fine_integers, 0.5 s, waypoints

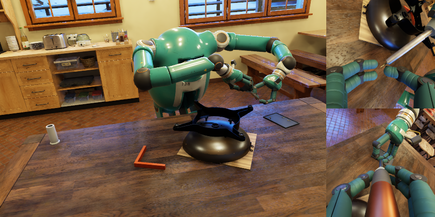R 443 113 222, -2 76 -65, 82 38 43, 18, tips 0 -19 146, 12 16 146, -12 17 146. L 439 202 134, -1 -72 -69, -64 -53 56, 10, tips 0 14 129, 12 -13 131, -12 -13 131. Base. Camera 1248 -638 614, -85 34 -41, 41 91 -8
44341,11253,22156,-11640,-22498,-10287,1846,0,-1889,14583,1151,1607,14619,-1152,1726,14645,43939,20216,13373,22163,-8100,3392,995,0,1410,12934,1152,-1298,13089,-1151,-1294,13099,0,0,0

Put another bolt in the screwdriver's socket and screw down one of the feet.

44417,8036,25006,-11752,-22474,-10307,369,0,6,13781,1152,409,14120,-1152,29,13949,43960,22953,14680,22982,-6208,2504,1319,0,1589,12962,1151,-1449,13087,-1152,-1447,13094,-49,16,-3
